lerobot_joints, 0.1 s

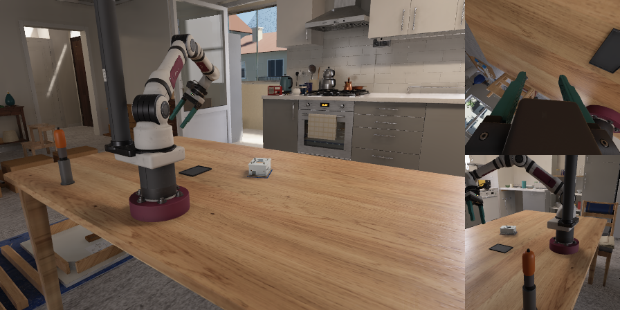R joints -24 47 68 -1 107 -28, 338 295 195, -51 37 -77, 4 -89 -45, 57. Camera -507 -701 372, 75 62 -25, 63 -77 -3
{"j1.pos": -23.9, "j2.pos": 47.0, "j3.pos": 67.6, "j4.pos": -1.0, "j5.pos": 107.2, "j6.pos": -28.1, "grip.pos": 72}

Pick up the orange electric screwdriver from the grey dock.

{"j1.pos": -31.8, "j2.pos": 44.6, "j3.pos": 66.6, "j4.pos": -4.1, "j5.pos": 106.3, "j6.pos": -31.5, "grip.pos": 69}
